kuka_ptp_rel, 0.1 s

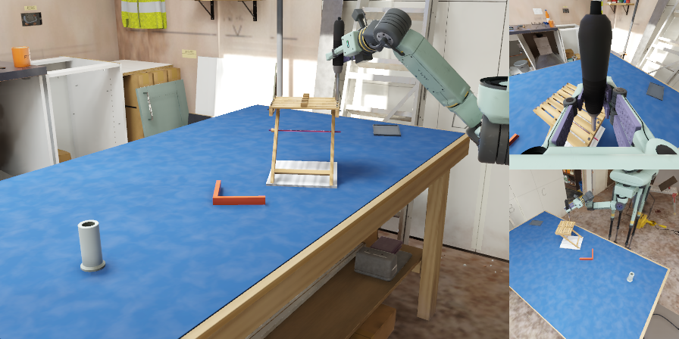R joints 77 73 -49 122 -146 92 43, 747 -303 340, 81 -47 -35, -50 -87 0, 28. Torso joints 599. Base. Camera 27 1085 529, 56 -77 -32, -81 -58 -1

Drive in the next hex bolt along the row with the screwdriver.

PTP_REL {A1 0.13, A2 -0.28, A3 -0.22, A4 0.18, A5 -0.20, A6 -0.12, A7 0.01}
GRIP(0.7)
